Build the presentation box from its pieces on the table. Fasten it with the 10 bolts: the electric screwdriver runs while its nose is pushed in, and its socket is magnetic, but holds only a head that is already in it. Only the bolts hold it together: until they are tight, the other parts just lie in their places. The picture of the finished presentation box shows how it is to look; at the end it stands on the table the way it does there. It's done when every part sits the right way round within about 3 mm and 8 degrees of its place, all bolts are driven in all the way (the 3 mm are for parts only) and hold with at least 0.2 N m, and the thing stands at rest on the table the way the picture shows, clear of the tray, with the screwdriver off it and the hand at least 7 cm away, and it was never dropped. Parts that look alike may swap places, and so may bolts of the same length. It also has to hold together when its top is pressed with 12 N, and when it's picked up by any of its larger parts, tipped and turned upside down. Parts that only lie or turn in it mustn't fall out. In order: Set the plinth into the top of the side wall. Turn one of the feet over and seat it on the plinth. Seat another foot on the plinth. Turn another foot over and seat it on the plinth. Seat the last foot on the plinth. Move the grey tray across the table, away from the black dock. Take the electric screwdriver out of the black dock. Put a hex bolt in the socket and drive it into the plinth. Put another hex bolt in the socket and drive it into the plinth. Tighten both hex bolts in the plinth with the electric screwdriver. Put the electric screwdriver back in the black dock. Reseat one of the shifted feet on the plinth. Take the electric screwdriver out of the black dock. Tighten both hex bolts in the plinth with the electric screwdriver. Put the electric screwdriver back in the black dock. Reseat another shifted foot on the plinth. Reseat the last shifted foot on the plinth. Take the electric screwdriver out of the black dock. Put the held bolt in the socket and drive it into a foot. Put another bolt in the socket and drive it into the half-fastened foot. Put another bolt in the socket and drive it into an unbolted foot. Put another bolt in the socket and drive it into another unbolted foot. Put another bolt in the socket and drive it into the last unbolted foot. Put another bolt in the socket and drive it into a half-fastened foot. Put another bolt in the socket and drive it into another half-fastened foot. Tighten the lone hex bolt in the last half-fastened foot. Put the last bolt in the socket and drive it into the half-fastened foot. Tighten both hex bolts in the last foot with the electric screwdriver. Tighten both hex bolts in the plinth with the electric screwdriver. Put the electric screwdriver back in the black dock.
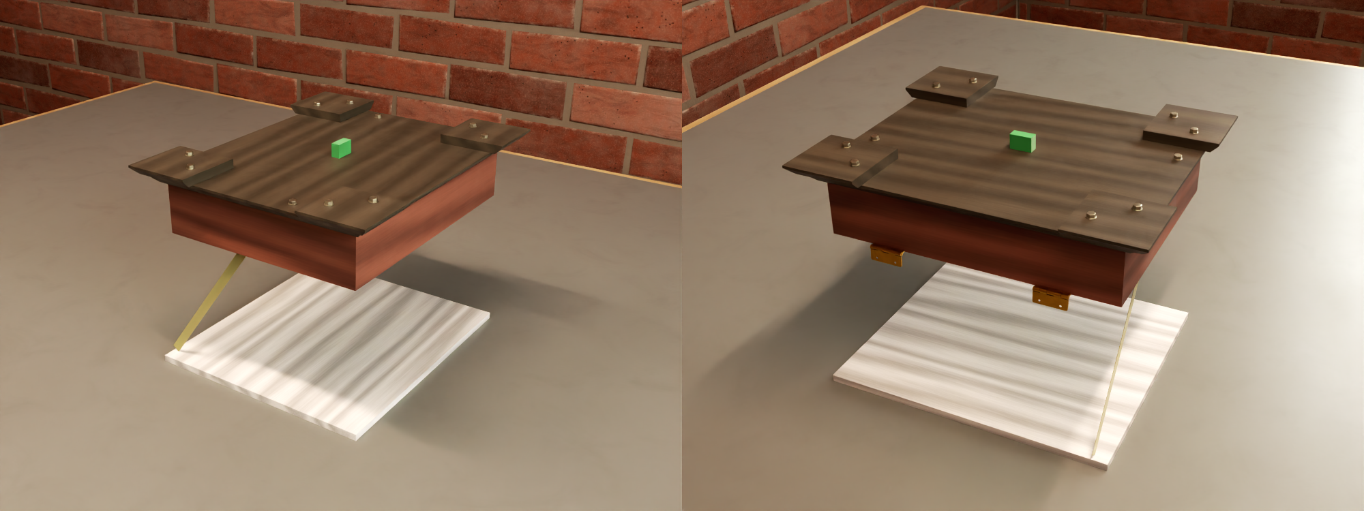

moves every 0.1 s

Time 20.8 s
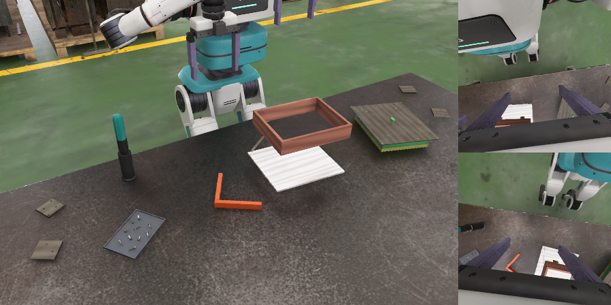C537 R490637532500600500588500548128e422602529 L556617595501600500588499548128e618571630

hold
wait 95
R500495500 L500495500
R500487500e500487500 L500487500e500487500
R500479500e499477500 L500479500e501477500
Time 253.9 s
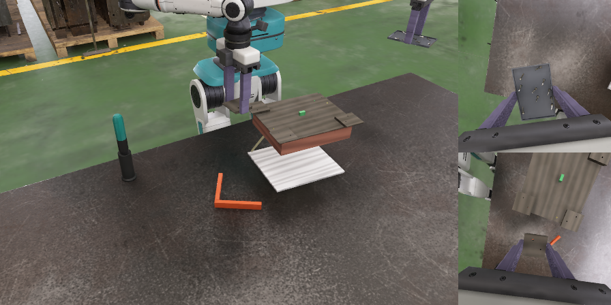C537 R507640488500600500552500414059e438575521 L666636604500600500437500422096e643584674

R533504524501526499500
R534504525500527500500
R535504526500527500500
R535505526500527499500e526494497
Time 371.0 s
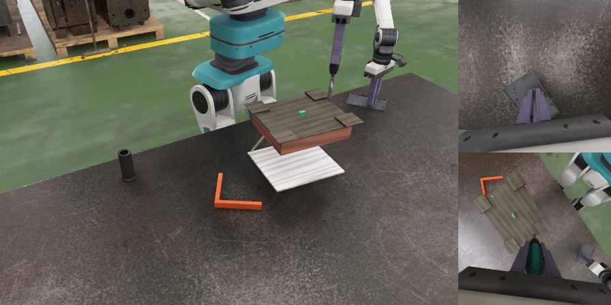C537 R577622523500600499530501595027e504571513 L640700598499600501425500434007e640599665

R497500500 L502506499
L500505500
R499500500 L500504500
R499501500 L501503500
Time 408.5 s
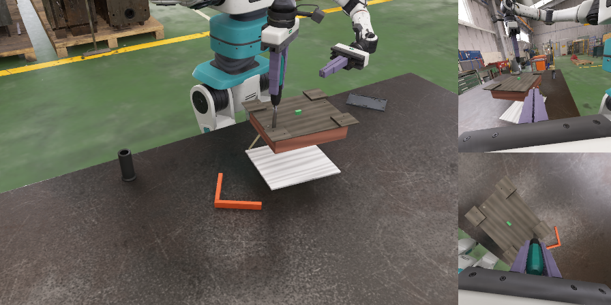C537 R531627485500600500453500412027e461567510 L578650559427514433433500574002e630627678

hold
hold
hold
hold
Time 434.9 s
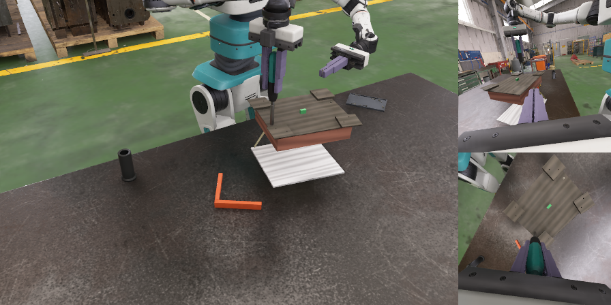C537 R529628489501600500579500439027e457571509 L578650559427514433433500574002e630627678

hold
hold
hold
hold
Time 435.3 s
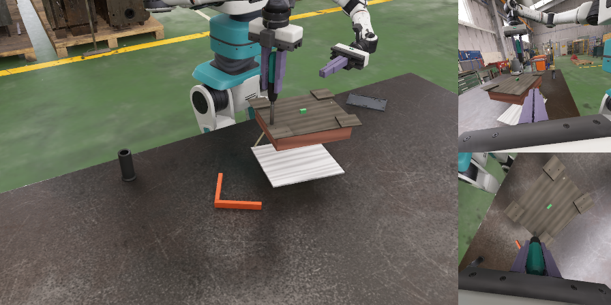C537 R529628489501600501579500439027e457571509 L578650559427514433433500574002e630627678

hold
hold
hold
hold
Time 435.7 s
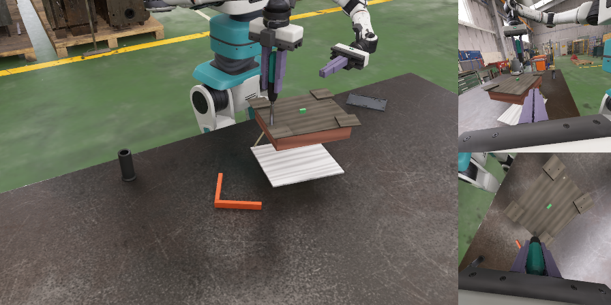C537 R529628489500600499579500439026e457571509 L578650559427514433433500574002e630627678

R499500499
hold
hold
hold
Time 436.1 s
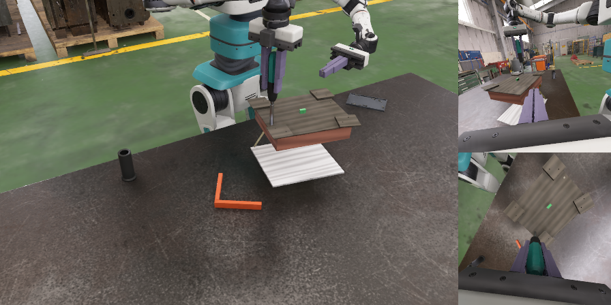C537 R529628489500600500579500439027e457571509 L578650559427514433433500574002e630627678

hold
hold
hold
hold
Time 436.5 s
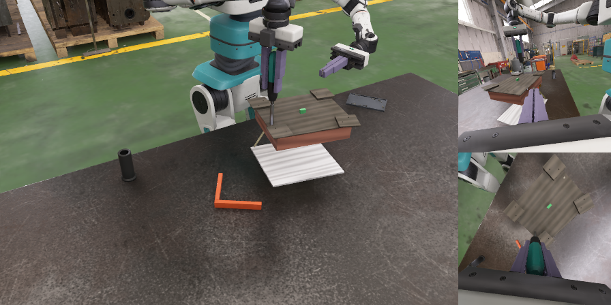C537 R529628489500600500579500439027e457571509 L578650559427514433433500574002e630627678

hold
hold
hold
hold
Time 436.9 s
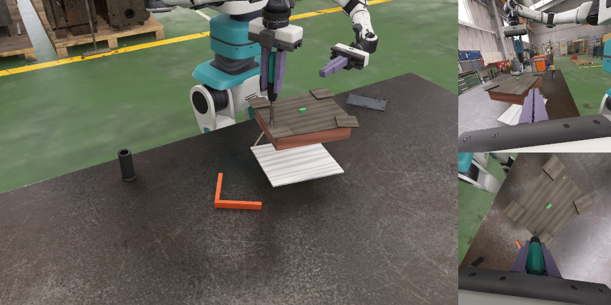C537 R528628489500600501579501439027e457571509 L578650559427514433433500574002e630627678

R500501500
hold
hold
hold
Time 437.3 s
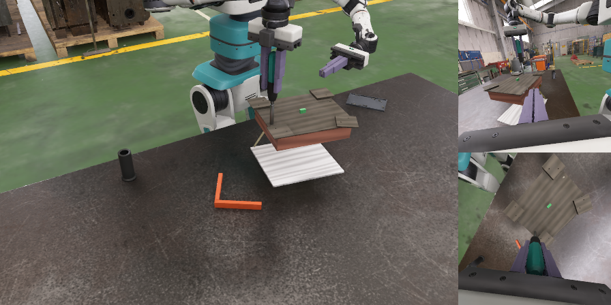C537 R529628489501600501579500439027e456571509 L578650559427514433433500574002e630627678

hold
R500500500
R500501500
R500500500
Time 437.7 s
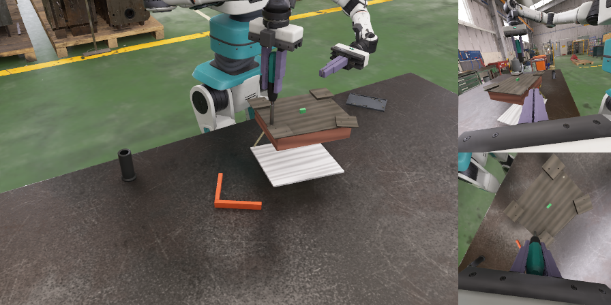C537 R529628489500600500579500439026e457571509 L578650559427514433433500574002e630627678

R500499500e500495501
R500496500
R500492500
R501487500
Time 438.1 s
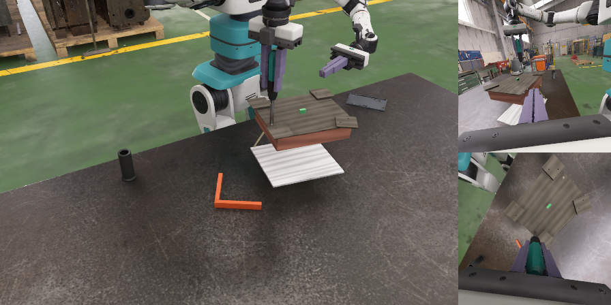C537 R529626488500600500579500439027e457570510 L578650559427514433433500574002e630627678

R501485501
R500489501
R499492500
R499495500
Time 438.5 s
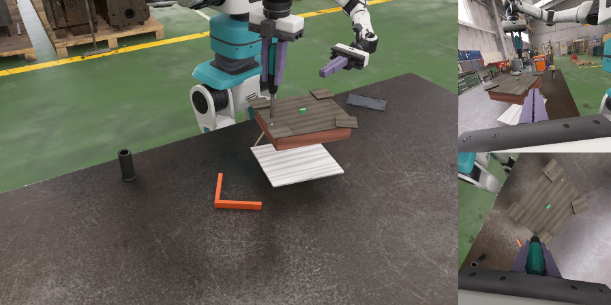C537 R528622489500600500579500439027e457568510 L578650559427514433433500574002e630627678

hold
hold
hold
hold
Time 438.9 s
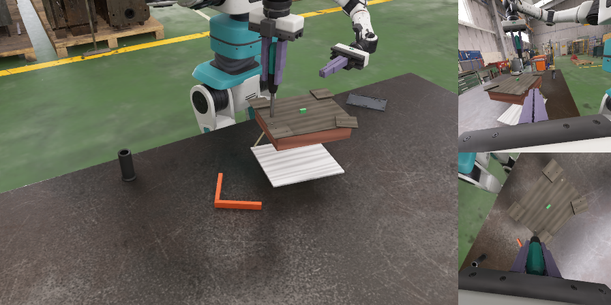C537 R529622489500600500579500439027e457568510 L578650559427514433433500574002e630627678

hold
hold
hold
hold
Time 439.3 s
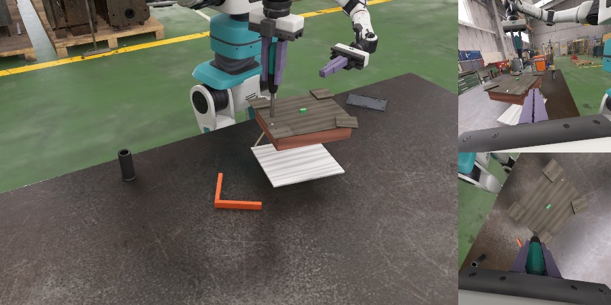C537 R529622489500600500579500439027e457568510 L578650559427514433433500574002e630627678

hold
hold
hold
hold
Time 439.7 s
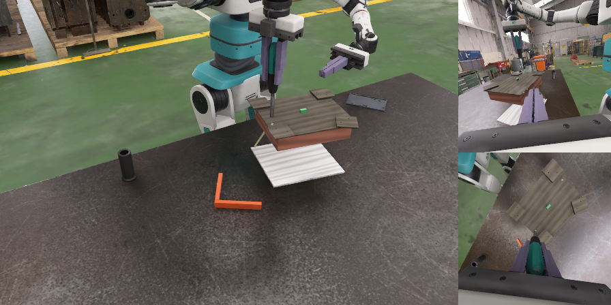C537 R529622489500600500579500439027e457568510 L578650559427514433433500574002e630627678

hold
hold
hold
hold
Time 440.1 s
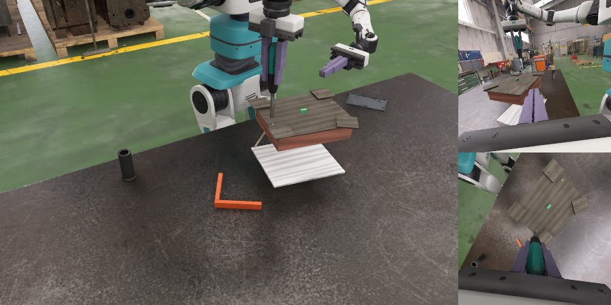C537 R529622489500600500579500439027e457568510 L578650559427514433433500574002e630627678

hold
hold
hold
hold
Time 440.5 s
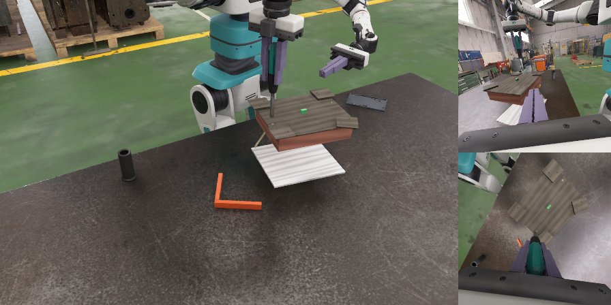C537 R529622489500600500579500439027e457568510 L578650559427514433433500574002e630627678

hold
hold
hold
hold
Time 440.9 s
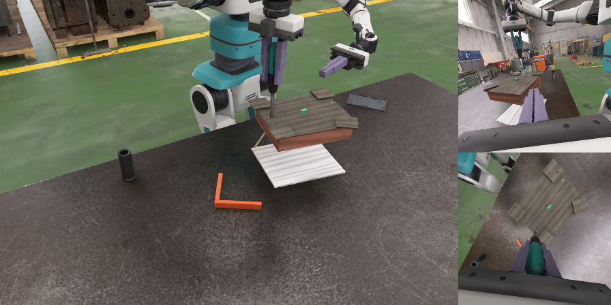C537 R529622489500600500579500439027e457568510 L578650559427514433433500574002e630627678

hold
hold
hold
hold
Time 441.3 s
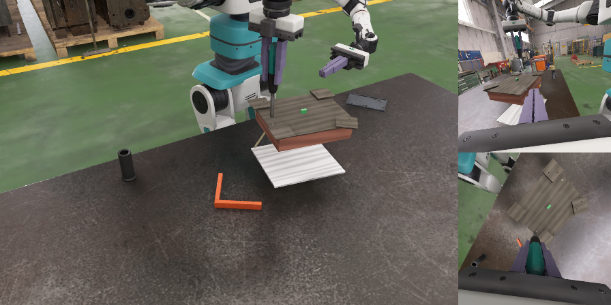C537 R529622489500600500579500439027e457568510 L578650559427514433433500574002e630627678

hold
hold
hold
hold
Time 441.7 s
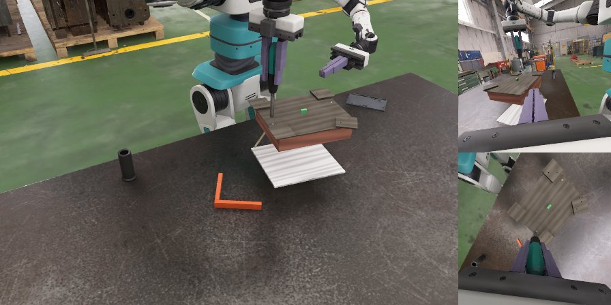C537 R529622489500600500579500439027e457568510 L578650559427514433433500574002e630627678

hold
hold
hold
hold
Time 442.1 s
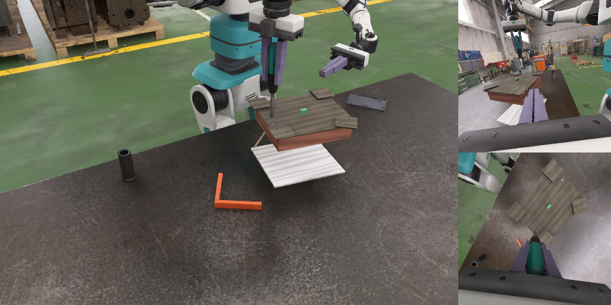C537 R529622489500600500579500439027e457568510 L578650559427514433433500574002e630627678

hold
hold
hold
hold
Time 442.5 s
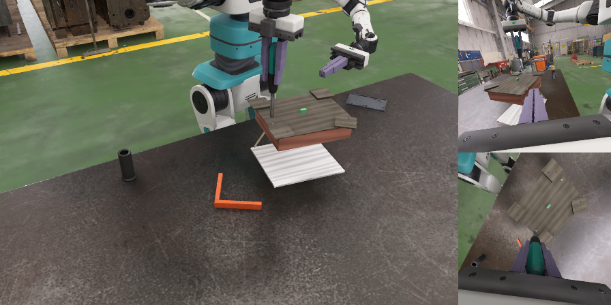C537 R529622489500600500579500439027e457568510 L578650559427514433433500574002e630627678

hold
hold
hold
hold
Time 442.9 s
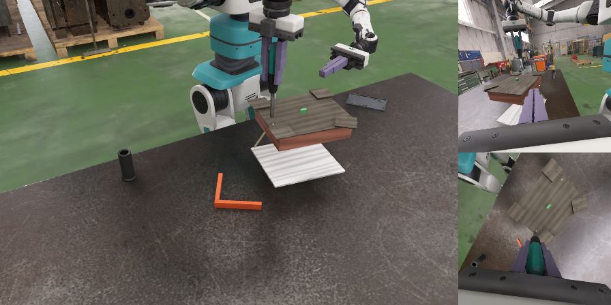C537 R529622489500600500579500439027e457568510 L578650559427514433433500574002e630627678

hold
hold
hold
hold
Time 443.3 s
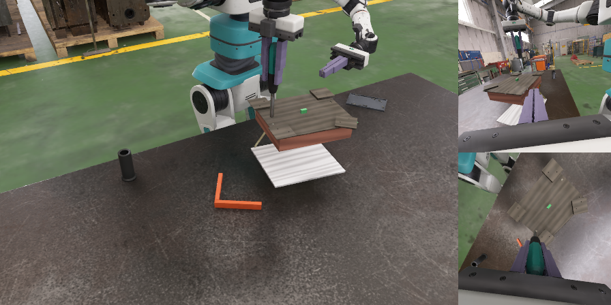C537 R529622489500600500579500439027e457568510 L578650559427514433433500574002e630627678

hold
hold
hold
hold
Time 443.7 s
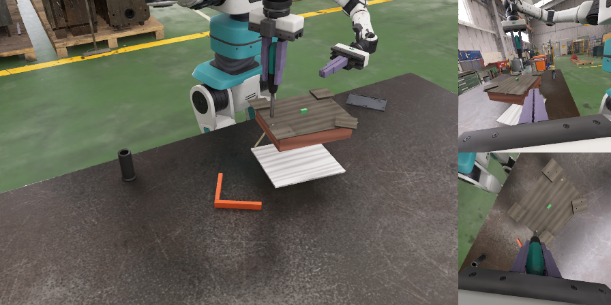C537 R529622489500600500579500439027e457568510 L578650559427514433433500574002e630627678

hold
hold
hold
hold
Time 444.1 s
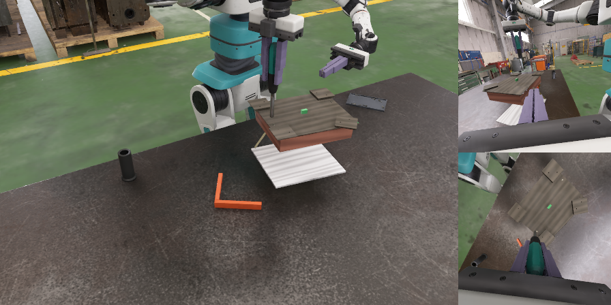C537 R529622489500600500579500439027e457568510 L578650559427514433433500574002e630627678

hold
hold
hold
hold
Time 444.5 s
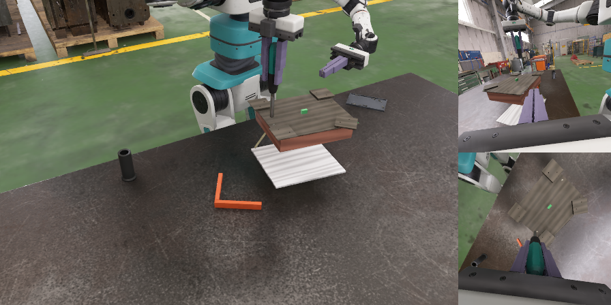C537 R529622489500600500579500439027e457568510 L578650559427514433433500574002e630627678

hold
hold
hold
R505499504
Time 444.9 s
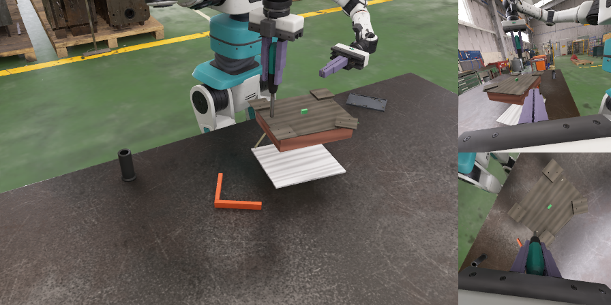C537 R529622489500600500579500439027e457568510 L578650559427514433433500574002e630627678

R513499509
R525499517499500501500
R536499524498500501500
R541499528498500501500
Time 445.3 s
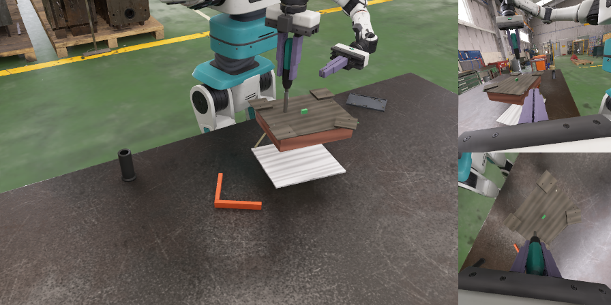C537 R541622497499600498579500439027e466566509 L578650559427514433433500574002e630627678

R542501528499500501500e540489502
R542500528499500501500
R540499528
R540499527498500500500
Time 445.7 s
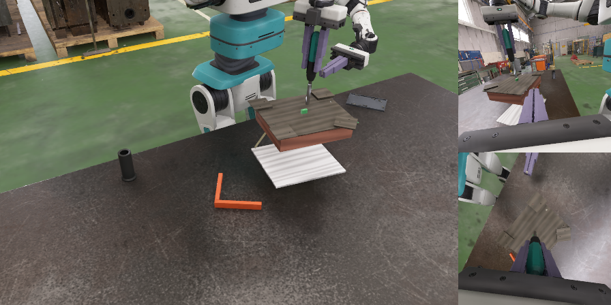C537 R559622510496600497579501439027e485562511 L578650559427514433433500574002e630627678

R541500526498500500500
R540500525499500501500
R536499525499500501500
R527500519
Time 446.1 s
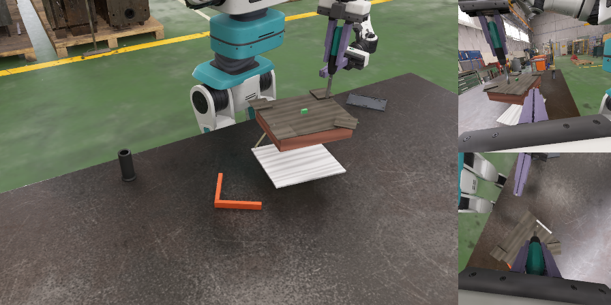C537 R576622521494600495579501439027e503560517 L578650559427514433433500574002e630627678

R515503511499500499500e514497507
R507505504
R503507501
R501508500
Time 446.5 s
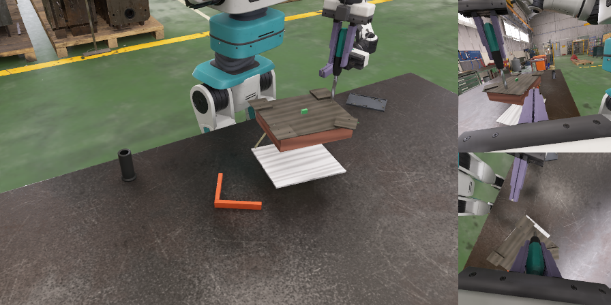C537 R579625523495600494579500439027e508560519 L578650559427514433433500574002e630627678

R500505500
R500502500
hold
hold
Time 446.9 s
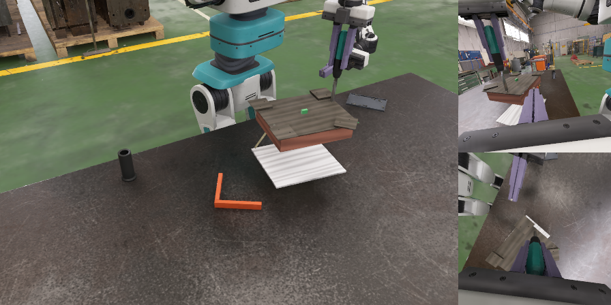C537 R580627522495600494579500439027e508561518 L578650559427514433433500574002e630627678

hold
hold
hold
hold
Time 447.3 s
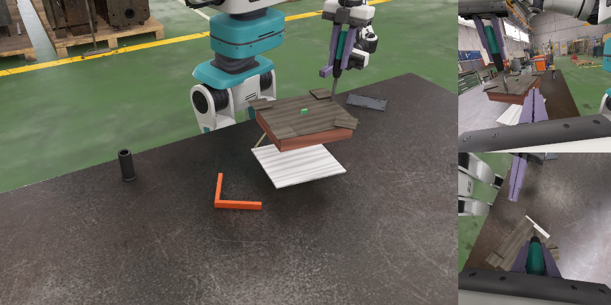C537 R579627522495600494579500439027e508561518 L578650559427514433433500574002e630627678

hold
hold
hold
hold
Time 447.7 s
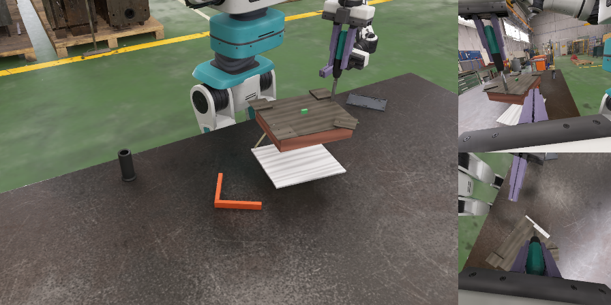C537 R579627522495600494579500439027e508561518 L578650559427514433433500574002e630627678

hold
hold
hold
hold
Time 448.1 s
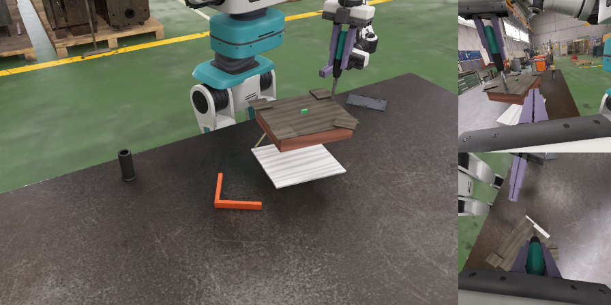C537 R579627522495600494579500439027e508561518 L578650559427514433433500574002e630627678

hold
hold
hold
hold
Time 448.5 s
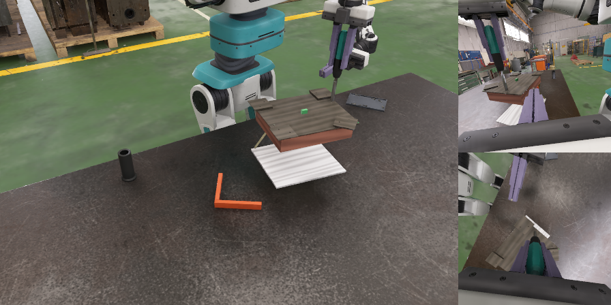C537 R579627522495600494579500439027e508561518 L578650559427514433433500574002e630627678

hold
hold
hold
hold
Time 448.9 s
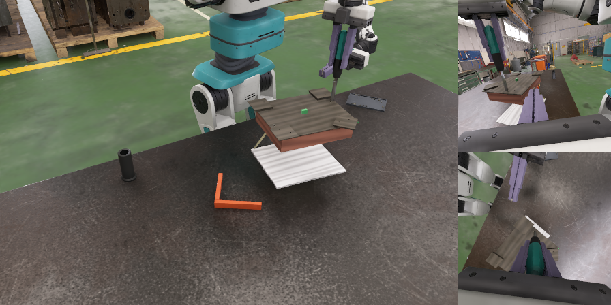C537 R579627522495600494579500439027e508561518 L578650559427514433433500574002e630627678

hold
hold
hold
hold
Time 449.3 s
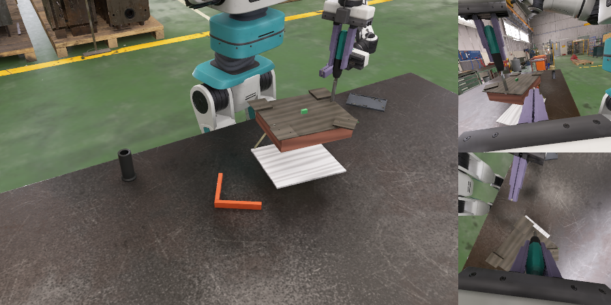C537 R579627522495600494579500439027e508561518 L578650559427514433433500574002e630627678

hold
hold
R499500502
R499501503
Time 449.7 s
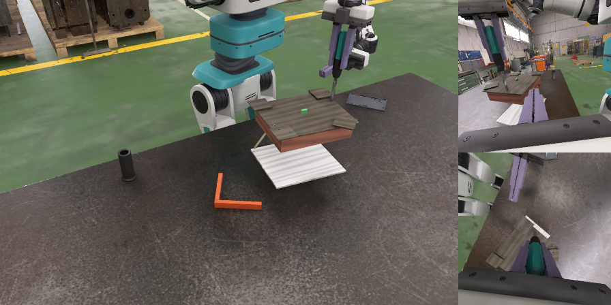C537 R579627523495600494579500439027e508561518 L578650559427514433433500574002e630627678

hold
R500501500500505500500
R500501500500514500500
R499502501500521500500
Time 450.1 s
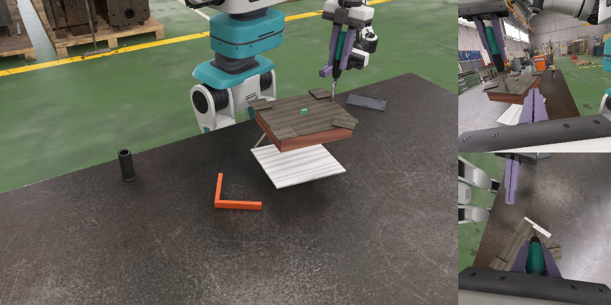C537 R579627523495600494569500428027e508561518 L578650559427514433433500574002e630627678

R498501501500522500500
R498501500500522500500
R499501500501523500500
R500501500500523500500
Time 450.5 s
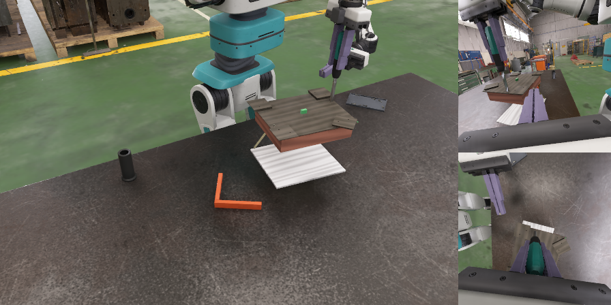C537 R579627523493600497540500409027e508561519 L578650559427514433433500574002e630627678

R500501500500523501500
R500501500500522501500
R500501500500522500500
R500501501500523500500e499496502
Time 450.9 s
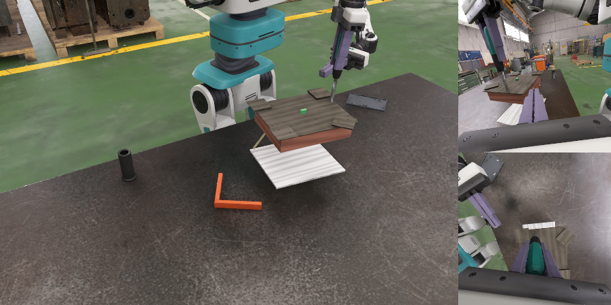C537 R579627523492600500507500400027e509560519 L578650559427514433433500574002e630627678

R500502501500523500500
R500502501500520500500
R500502501500516500500
R499502500500511500500
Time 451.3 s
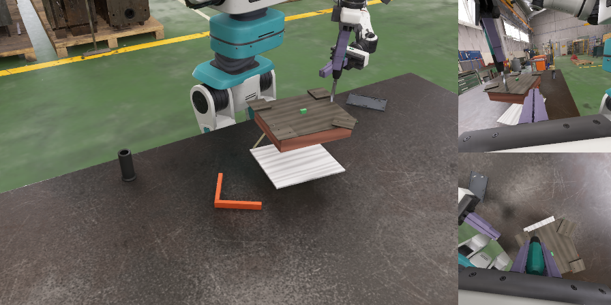C537 R578627524492600501478500402027e509559520 L578650559427514433433500574002e630627678

hold
hold
hold
hold
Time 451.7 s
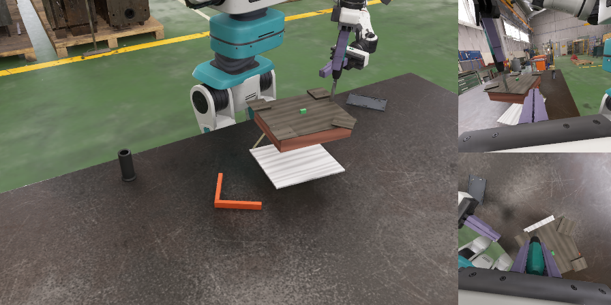C537 R578627524493600502476500403027e509559520 L578650559427514433433500574002e630627678

hold
R500501500
R500499501
R500497501
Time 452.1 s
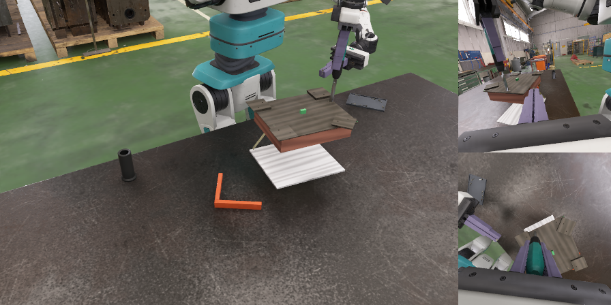C537 R578627524492600501476499403027e509559520 L578650559427514433433500574002e630627678

R500496501
hold
hold
hold
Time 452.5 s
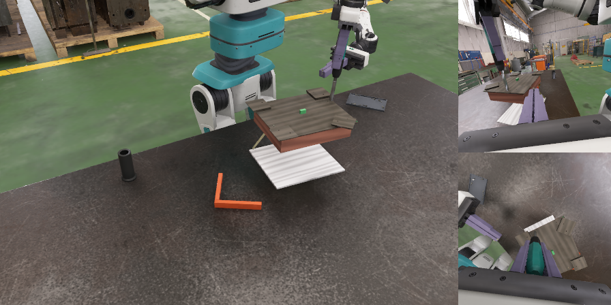C537 R578626524492600502477500403027e509559520 L578650559427514433433500574002e630627678

hold
hold
hold
hold
